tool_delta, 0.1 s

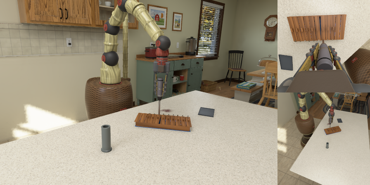R 131 299 1104, -1 100 3, -98 -2 18, 32. Base. Camera 474, 0 27 96, 100 -2 0

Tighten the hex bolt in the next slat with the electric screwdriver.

R500499500498500500468
